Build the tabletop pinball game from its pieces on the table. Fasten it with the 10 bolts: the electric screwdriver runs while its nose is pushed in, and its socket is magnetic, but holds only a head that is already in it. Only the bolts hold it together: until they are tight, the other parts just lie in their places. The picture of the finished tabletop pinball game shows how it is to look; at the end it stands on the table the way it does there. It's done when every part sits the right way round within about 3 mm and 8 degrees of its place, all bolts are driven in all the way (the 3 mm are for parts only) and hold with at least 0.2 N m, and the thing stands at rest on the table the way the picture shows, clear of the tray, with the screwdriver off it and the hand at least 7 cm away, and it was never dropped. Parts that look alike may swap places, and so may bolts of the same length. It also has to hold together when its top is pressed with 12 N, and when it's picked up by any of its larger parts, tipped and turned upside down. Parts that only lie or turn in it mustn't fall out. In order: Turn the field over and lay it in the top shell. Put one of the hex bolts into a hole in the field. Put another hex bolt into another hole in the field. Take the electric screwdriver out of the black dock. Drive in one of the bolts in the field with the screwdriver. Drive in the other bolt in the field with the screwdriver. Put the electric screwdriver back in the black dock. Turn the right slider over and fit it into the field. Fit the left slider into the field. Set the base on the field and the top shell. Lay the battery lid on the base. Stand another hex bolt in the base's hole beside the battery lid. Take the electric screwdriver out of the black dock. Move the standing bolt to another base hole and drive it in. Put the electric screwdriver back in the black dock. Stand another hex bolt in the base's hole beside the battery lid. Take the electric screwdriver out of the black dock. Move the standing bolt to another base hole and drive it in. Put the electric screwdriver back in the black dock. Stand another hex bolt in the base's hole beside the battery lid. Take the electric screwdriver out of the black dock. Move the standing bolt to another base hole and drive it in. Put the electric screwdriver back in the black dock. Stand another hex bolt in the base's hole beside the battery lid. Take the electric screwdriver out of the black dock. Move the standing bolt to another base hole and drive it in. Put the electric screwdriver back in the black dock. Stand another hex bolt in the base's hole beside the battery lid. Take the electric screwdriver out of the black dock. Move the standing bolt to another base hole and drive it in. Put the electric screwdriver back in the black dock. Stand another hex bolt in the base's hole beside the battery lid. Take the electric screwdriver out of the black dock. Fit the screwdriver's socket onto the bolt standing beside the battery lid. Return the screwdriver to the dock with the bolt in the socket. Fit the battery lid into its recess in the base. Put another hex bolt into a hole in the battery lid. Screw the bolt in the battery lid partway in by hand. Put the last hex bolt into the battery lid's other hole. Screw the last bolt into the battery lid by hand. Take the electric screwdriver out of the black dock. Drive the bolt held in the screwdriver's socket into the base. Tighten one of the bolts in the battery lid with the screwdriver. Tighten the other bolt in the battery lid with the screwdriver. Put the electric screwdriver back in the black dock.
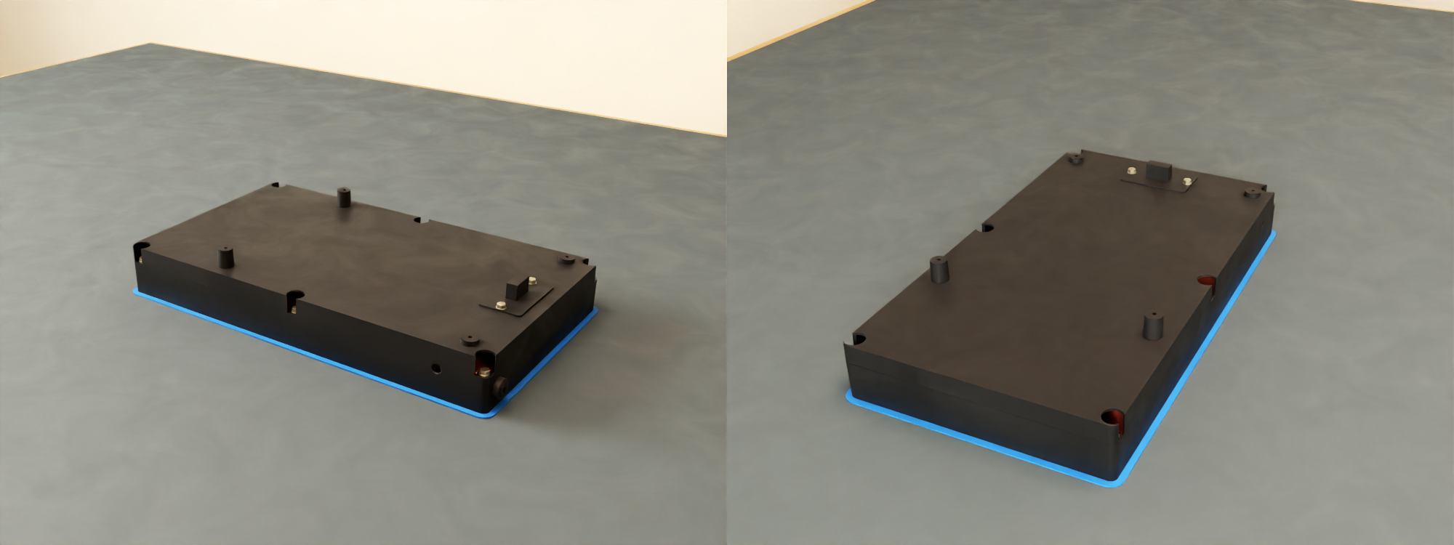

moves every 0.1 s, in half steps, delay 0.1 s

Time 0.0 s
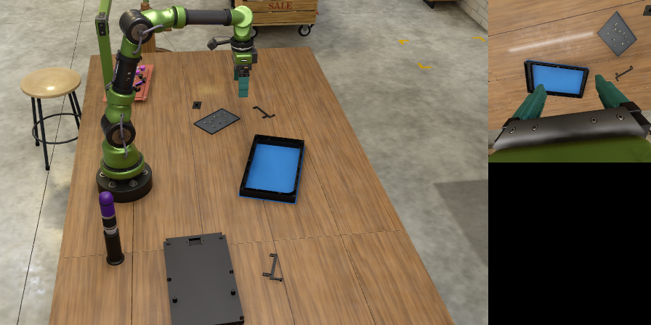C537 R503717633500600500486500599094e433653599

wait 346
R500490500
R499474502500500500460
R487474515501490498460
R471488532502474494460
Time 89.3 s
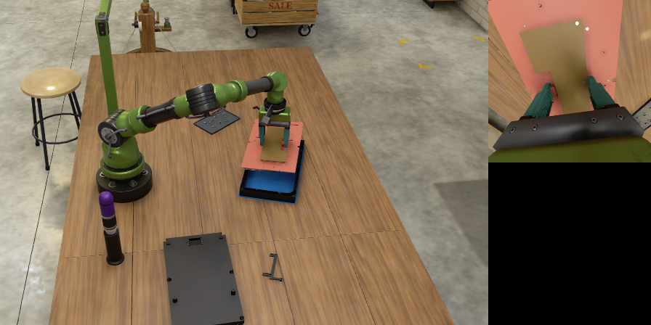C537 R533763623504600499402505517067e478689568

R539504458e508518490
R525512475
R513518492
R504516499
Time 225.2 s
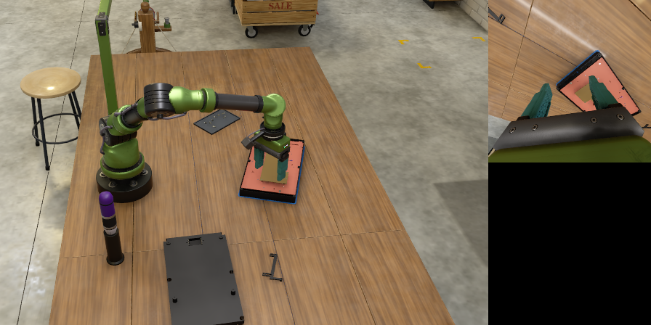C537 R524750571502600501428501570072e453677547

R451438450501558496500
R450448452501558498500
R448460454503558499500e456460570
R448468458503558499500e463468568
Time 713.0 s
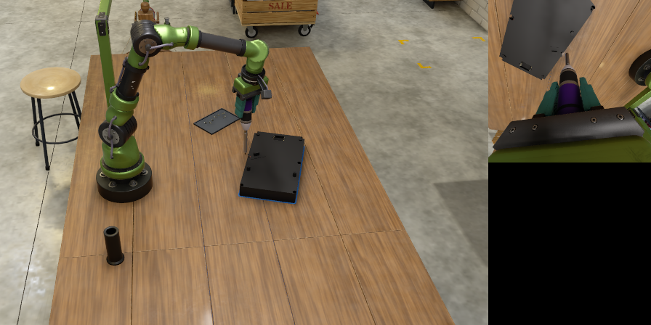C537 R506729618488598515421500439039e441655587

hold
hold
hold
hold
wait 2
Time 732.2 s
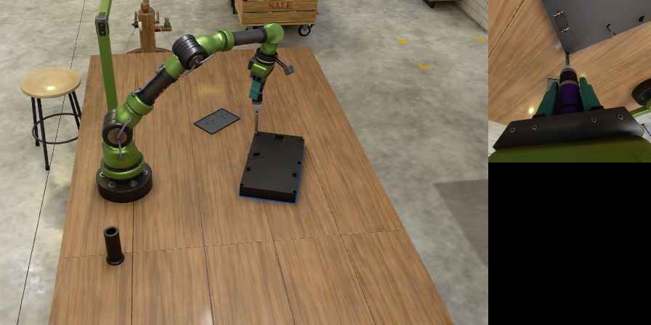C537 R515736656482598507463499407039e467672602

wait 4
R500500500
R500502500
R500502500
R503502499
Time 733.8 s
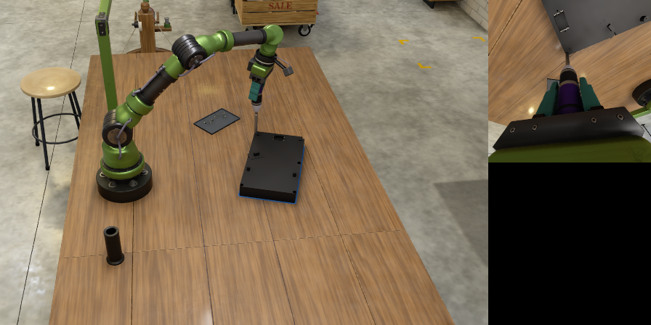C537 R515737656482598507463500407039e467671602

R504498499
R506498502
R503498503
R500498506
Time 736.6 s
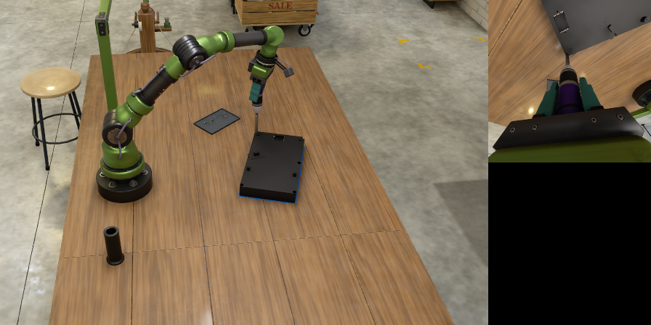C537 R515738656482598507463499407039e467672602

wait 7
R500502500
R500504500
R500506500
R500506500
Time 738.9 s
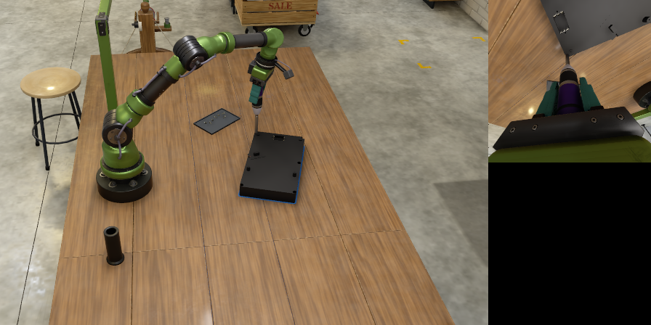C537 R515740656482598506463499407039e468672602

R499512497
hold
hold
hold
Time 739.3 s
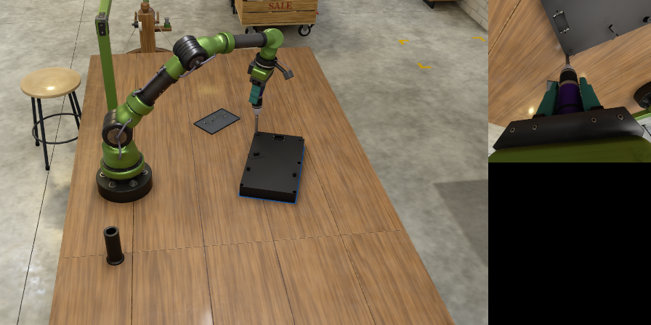C537 R515740656482598507463500407039e468672602

R500510500
hold
hold
R500510500
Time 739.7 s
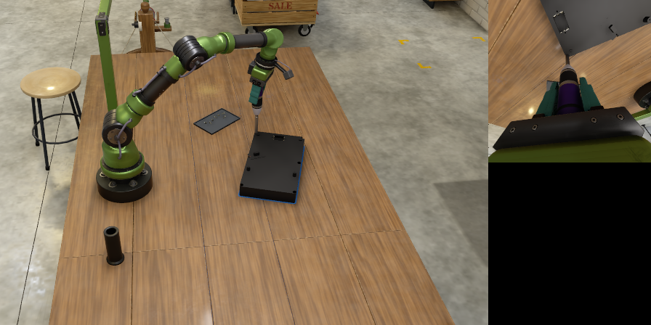C537 R515740656482598507463499407039e468672602

hold
hold
hold
R500510500
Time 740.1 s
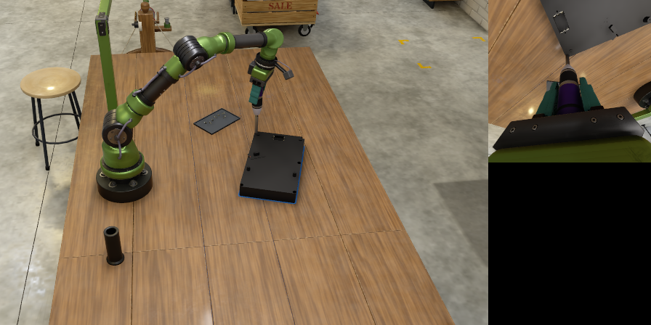C537 R515740656482598506463499407039e468672602

hold
hold
hold
hold
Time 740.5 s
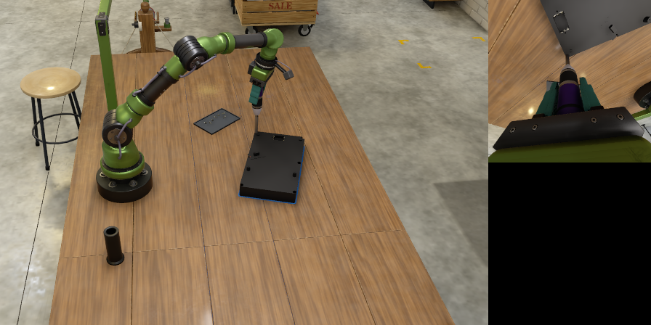C537 R515740656482598506463499407039e468672602

hold
hold
hold
R501510498
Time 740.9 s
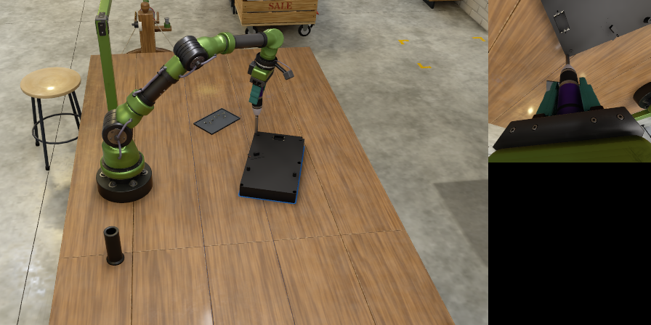C537 R515740656482598506464499407039e468672602

hold
hold
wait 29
R499506497
R498502499501500498500
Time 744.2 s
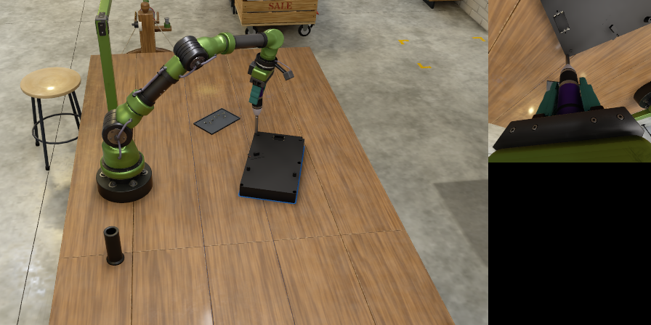C537 R515740656482598507463499407039e468672602

R497500501
R499498502
R497500501
R498502499
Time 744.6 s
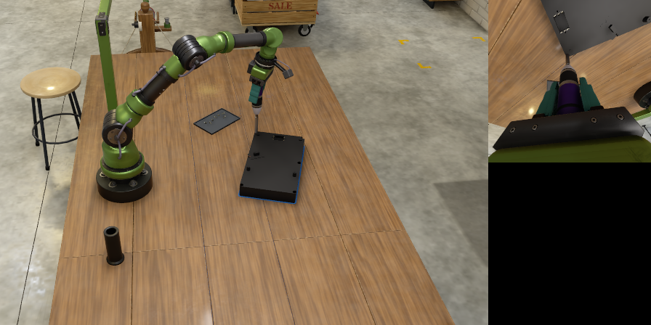C537 R515739656483598507463500407039e467672602

R499500497
R501500496
R503500499
R501498503
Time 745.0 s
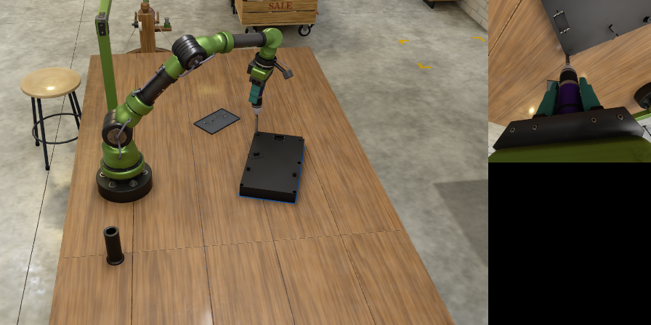C537 R515739656483598508463501407039e467671601

hold
R497498501
R496498499
R499498497
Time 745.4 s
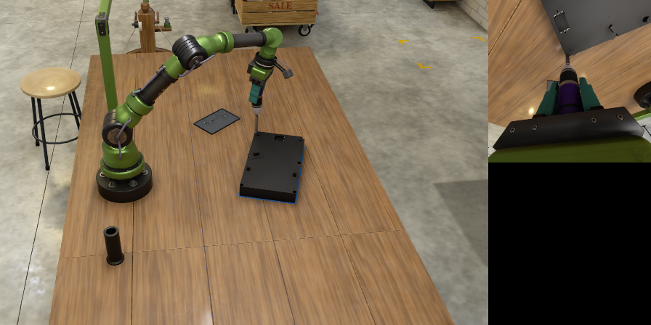C537 R515739656483598507463500407039e467672602

R501496498
R503496499
R502496501
R501496503
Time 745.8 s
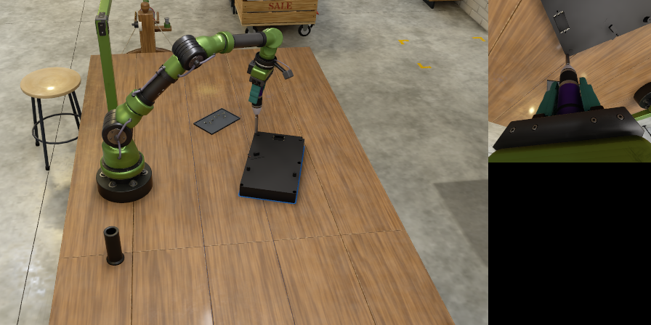C537 R515739656482598507463500407039e467672601

R499494502
R498494499
R499494497
hold
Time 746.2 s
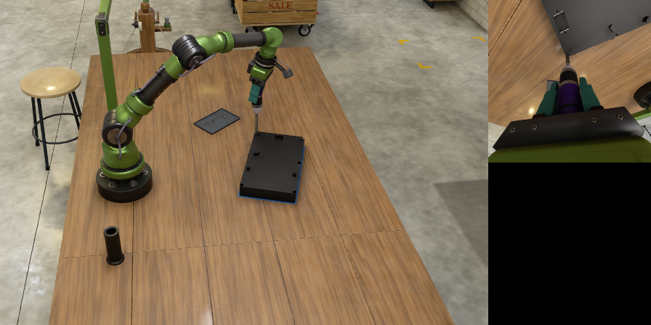C537 R515739656483598507463500407039e467672602

R503498499
R502498501
R501496503
R500494500
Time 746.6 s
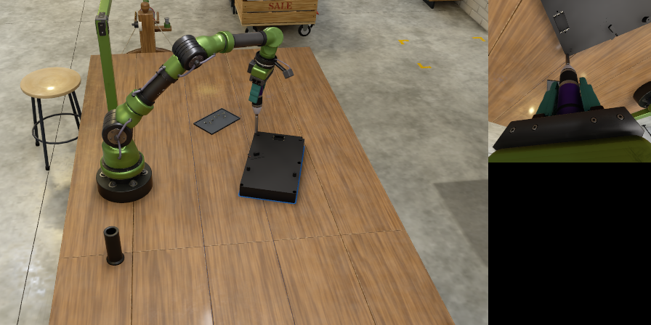C537 R515739656482598507463500407039e467672602

hold
R500496500
hold
hold
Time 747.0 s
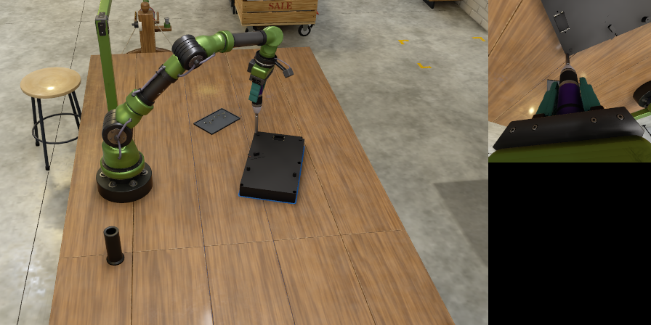C537 R515738656483598507463500407039e467671602

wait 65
R499486497
R499472496500502500500
R498464480500514500500
R495464458500528500500
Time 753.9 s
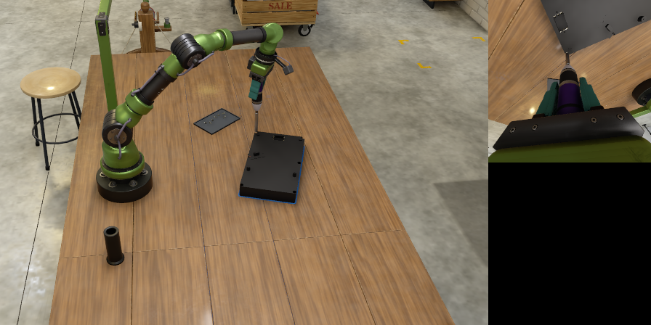C537 R515734655483598507461500408039e466671602

R489464436500542500500
R488466420500552500500
R486468413500558500500
R484472415500560500500
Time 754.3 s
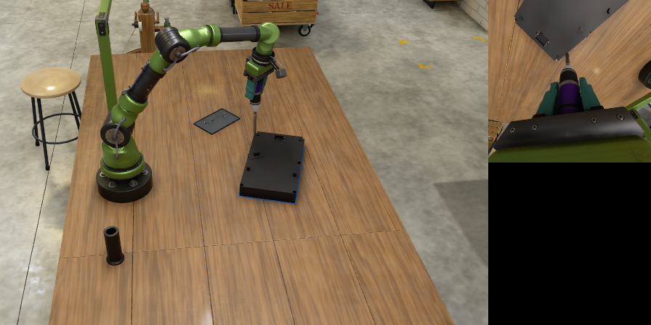C537 R513727640487598513432501426039e457663594

R480474418499560502500
R480478420499558502500
R479480424498558499500
R475482427500558500500
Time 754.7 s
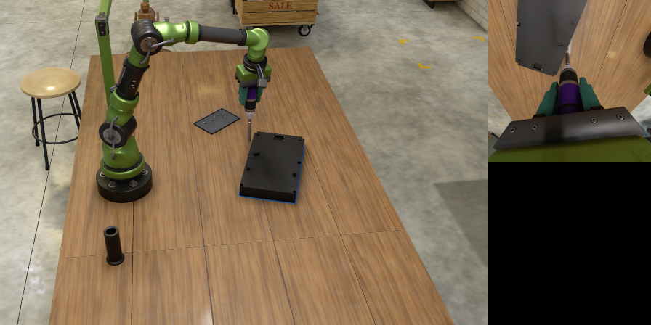C537 R509722622494598518407501464039e441655589

R473484426499558502500
R472486426499558502500
R472488430500558500500
R477490434500558500500
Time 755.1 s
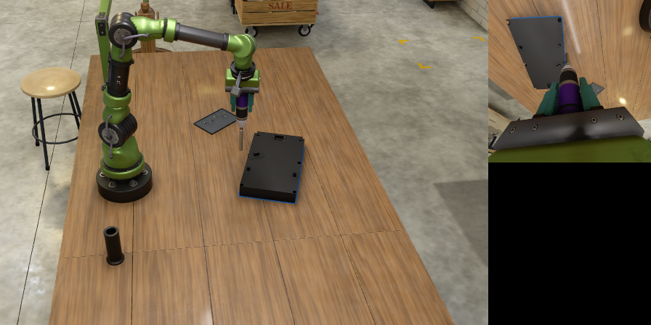C537 R503719606502598519400500508039e427651590

R483492436497558501500
R486494439499558502500
R488496439500558500500
R490496440500558500500
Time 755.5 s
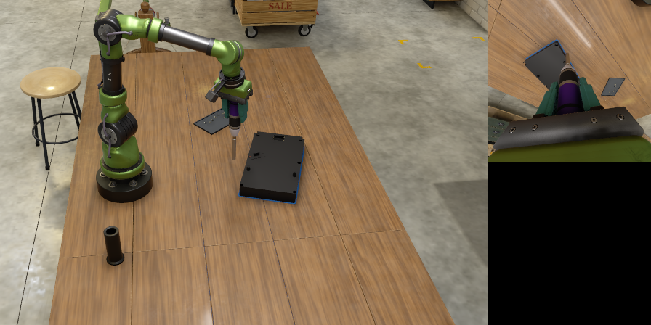C537 R500718592510598517414500551039e418650592

R489496442499560502500
R489496442500560500500
R489498442498558499500
R489498444498558499500
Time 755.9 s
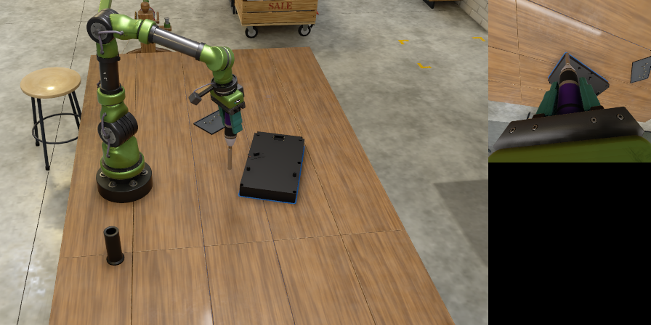C537 R497718579517598511445500584039e414650593

R489498442500558500500
R492498441500558500500
R489498442500560500500
R485498443500560500500
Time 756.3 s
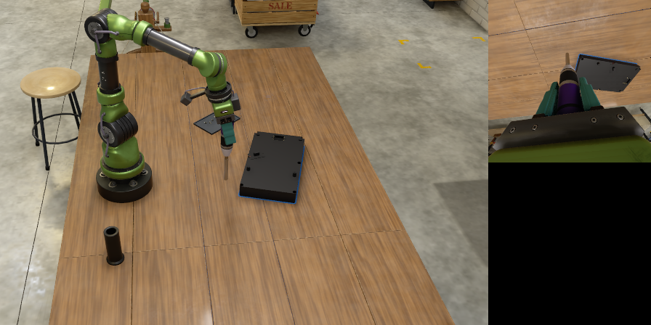C537 R495718566519598502487500599039e413650594

R480498445500558500500
R474498450500558500500
R470498450500560500500
R468498450500560500500
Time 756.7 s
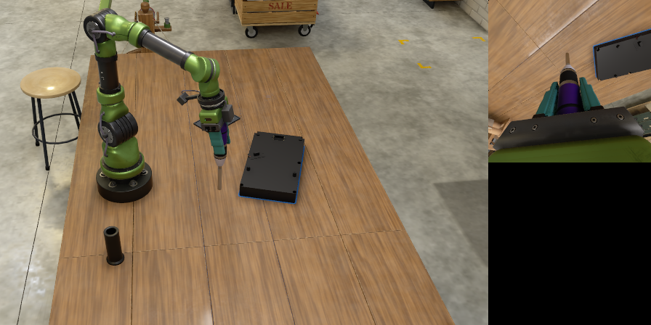C537 R491718554519598494532500595039e412650594

R468498450500558500500
R465498451499558502500
R464500450499558502500
R464500450500558500500
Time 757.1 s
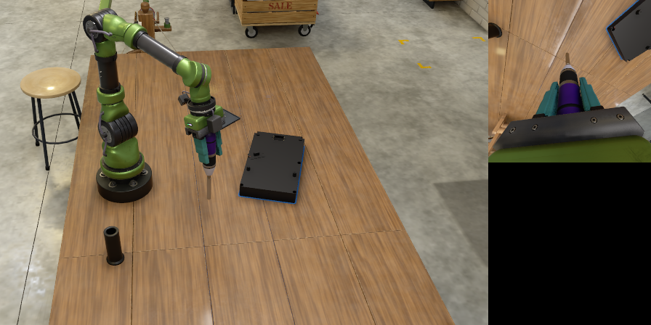C537 R483718543514598486570500571039e412650595

R463498452500560500500
R462498454500560500500
R462498456500558500500
R459498457500558500500
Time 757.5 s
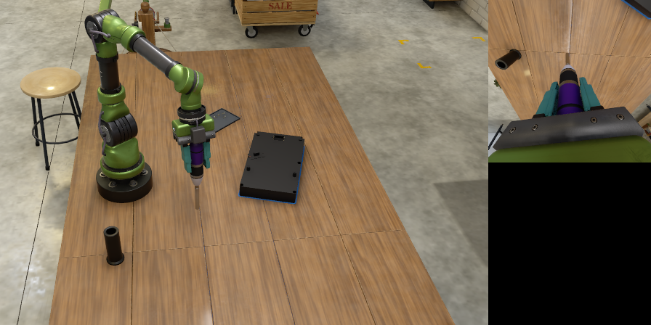C537 R475718532506598482594500533039e413650594

R459500459500558500500
R459500459500560500500
R455498462498560499500
R450498465498558499500
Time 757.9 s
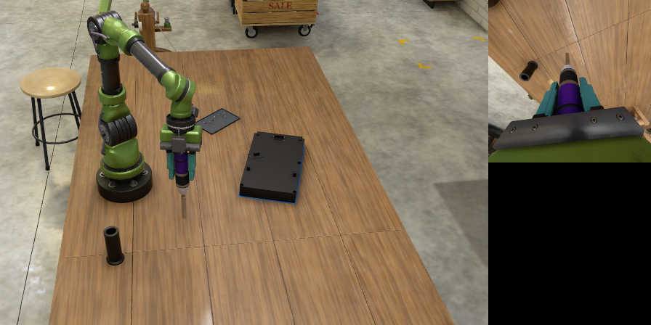C537 R466718523498598481599500488039e415650591

R449498469500558500500
R448498473500558500500
R446498478500558500500
R445496482500560500500
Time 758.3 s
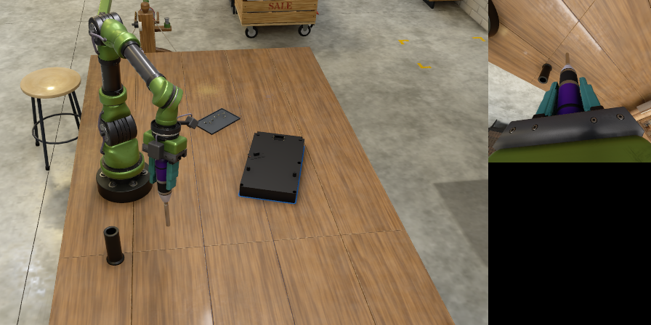C537 R454718516490598483584499446039e416650589

R443494488500560500500
R442496496500558500500
R442496502499558502500e485500499
R439496506499558502500
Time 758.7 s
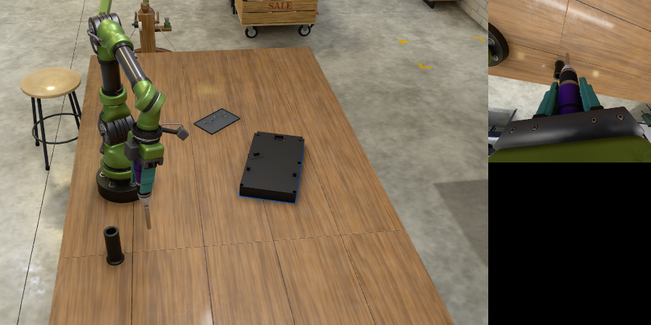C537 R441718514484598489552499415039e415650589

R434498508500554500500
R431500505500546500500
R439500501500530500500
R444500499500514500500
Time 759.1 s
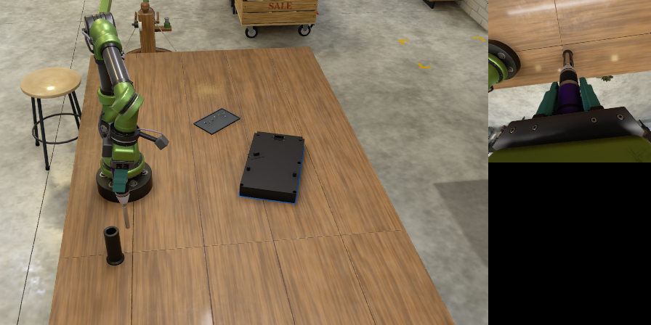C537 R427718515481598496518499402039e412650590

R455500496
R470500495
R484498497
hold
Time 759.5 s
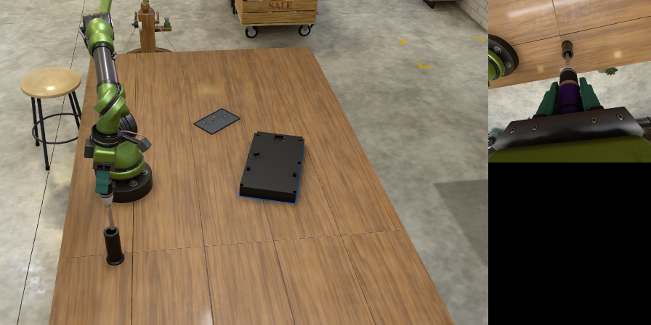C537 R419718514481598496514499401039e411650591

hold
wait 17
R500502500
R499518497
R497536495
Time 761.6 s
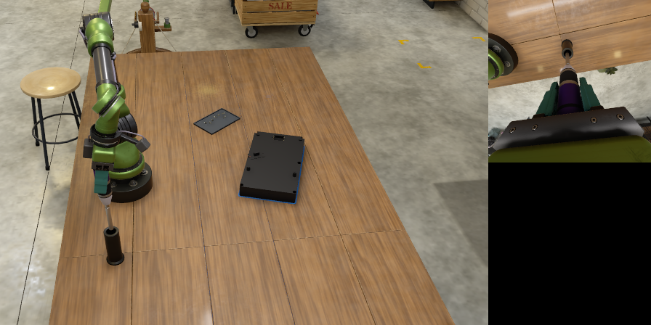C537 R418719514481598496514499401039e411650591

R499544497
R498544499
R499554502
R500562500
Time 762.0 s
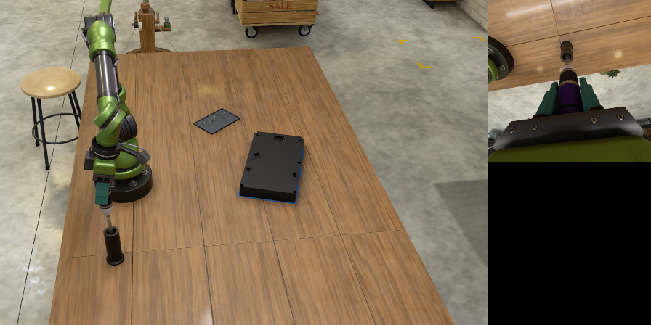C537 R418728514481598496514499401039e412650589

R500560500
R502550501
R502534501
R502522501
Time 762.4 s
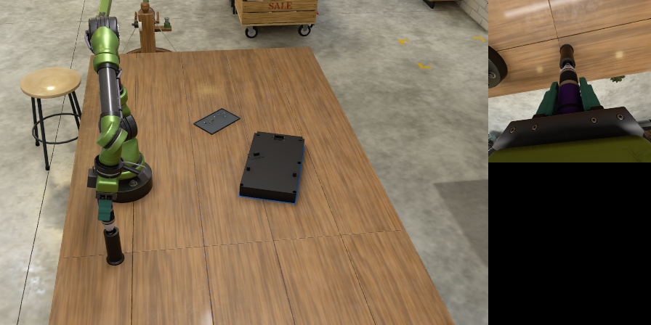C537 R418741514481598496514499401039e416651584

R500514500
R499508497
hold
hold
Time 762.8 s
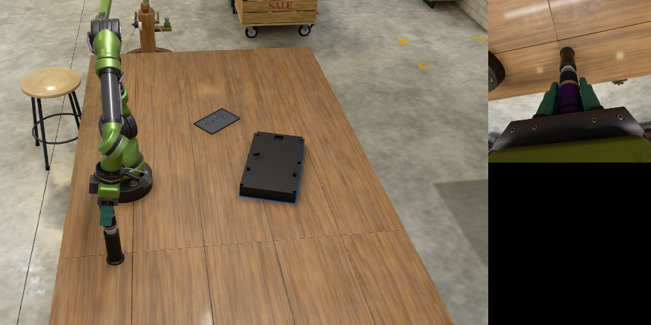C537 R419745514482598497514500401039e417651583

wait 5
R496504499499500504522
hold
hold
hold
